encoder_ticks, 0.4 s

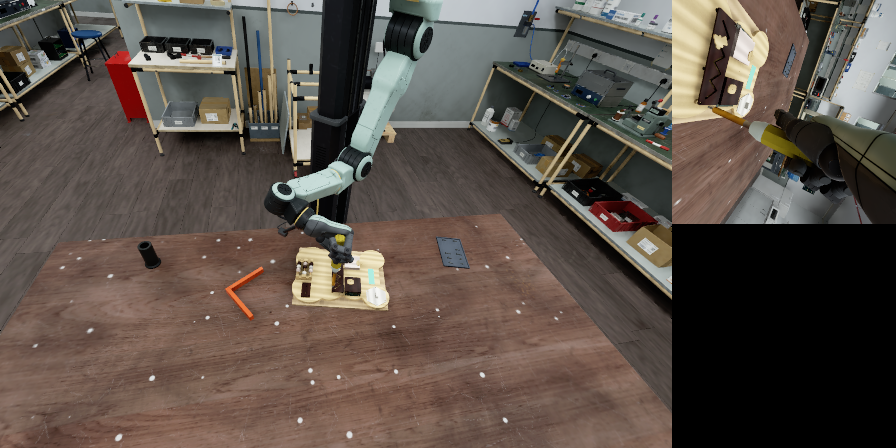R joints 103 22 80 71 -105 -162, 192 -558 956, 69 -61 -38, 63 77 -9, 0, tips 80 115 95, 28 41 85, 7 39 69, -16 37 60. Torso joints 686. Base. Camera 347 -1039 1592, -28 68 -68, 89 45 9
3218,2301,2959,2858,855,200,0,80,115,95,28,41,85,7,39,69,-16,37,60,686,0,0,2048

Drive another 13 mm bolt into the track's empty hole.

3215,2298,2949,2846,863,189,0,79,114,96,28,41,82,6,42,68,-16,42,58,686,0,0,2048
